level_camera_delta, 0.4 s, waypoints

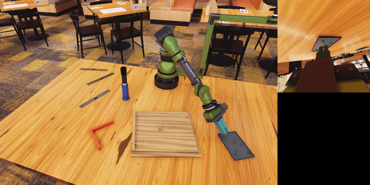R 391 673 576, 49 74 -47, 76 -10 64, 6. Camera 720, -1 60 80, 100 2 0

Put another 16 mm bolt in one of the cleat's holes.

R381480533541527482494
